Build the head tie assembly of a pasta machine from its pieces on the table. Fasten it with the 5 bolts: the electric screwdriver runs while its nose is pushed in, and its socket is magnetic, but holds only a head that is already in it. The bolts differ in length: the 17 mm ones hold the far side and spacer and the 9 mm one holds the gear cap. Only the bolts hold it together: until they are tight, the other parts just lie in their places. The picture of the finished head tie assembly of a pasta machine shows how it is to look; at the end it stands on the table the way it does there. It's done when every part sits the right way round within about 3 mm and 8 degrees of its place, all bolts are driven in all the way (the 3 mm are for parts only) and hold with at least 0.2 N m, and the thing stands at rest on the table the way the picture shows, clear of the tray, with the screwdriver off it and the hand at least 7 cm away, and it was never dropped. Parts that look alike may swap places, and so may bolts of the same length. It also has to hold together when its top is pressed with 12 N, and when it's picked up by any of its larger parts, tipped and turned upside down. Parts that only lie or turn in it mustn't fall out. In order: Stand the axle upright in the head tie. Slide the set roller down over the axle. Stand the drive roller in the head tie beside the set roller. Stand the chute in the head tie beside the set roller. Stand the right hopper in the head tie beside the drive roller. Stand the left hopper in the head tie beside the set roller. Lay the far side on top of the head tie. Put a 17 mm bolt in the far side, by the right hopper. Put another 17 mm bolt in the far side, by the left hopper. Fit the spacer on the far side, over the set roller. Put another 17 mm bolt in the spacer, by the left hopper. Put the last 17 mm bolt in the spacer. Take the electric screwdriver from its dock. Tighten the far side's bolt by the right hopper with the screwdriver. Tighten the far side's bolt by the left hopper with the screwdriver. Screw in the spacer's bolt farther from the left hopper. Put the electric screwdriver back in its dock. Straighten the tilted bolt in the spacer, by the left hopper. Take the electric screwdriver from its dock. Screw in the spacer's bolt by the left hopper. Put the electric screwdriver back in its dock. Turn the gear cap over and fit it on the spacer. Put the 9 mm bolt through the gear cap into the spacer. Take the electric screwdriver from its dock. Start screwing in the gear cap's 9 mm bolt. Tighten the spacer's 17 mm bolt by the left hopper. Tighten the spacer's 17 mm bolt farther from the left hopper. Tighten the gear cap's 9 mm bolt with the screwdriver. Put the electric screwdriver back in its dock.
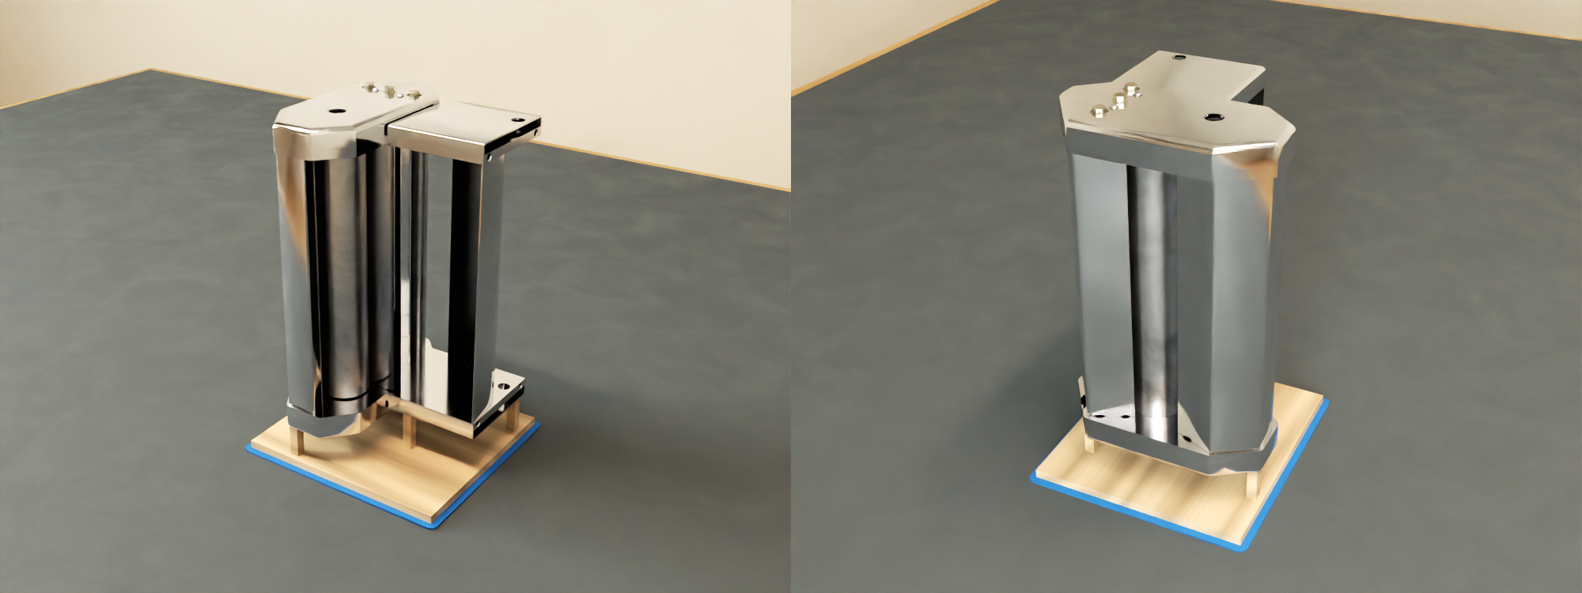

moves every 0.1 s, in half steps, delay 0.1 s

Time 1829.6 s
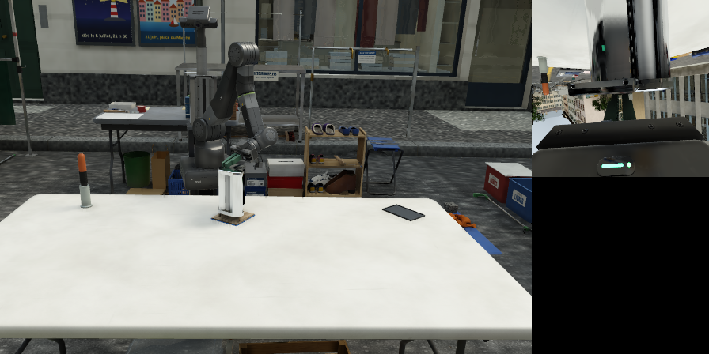C518 R464631697431534436568501427006e479530765

hold
hold
hold
hold
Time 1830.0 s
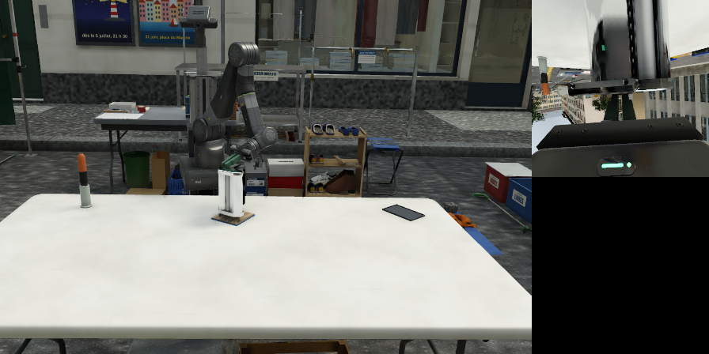C518 R464631697431534436568501427006e479530765

hold
hold
hold
hold
